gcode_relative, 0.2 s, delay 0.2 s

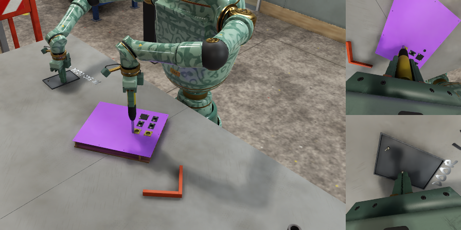R 462 -436 15, 0 1 -100, -85 -52 0, 2. L 476 92 187, 0 1 -100, -69 -73 -1, 30. Base. Camera 1139 922 972, -57 -53 -63, -71 71 4

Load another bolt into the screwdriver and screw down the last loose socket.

T1 G91 G1 X0.0 Y0.0 Z0.0 A0.0 B0.0 C0.0 S0.1
T2 G91 G1 X0.0 Y0.0 Z0.0 A0.0 B0.0 C0.0 S19.8
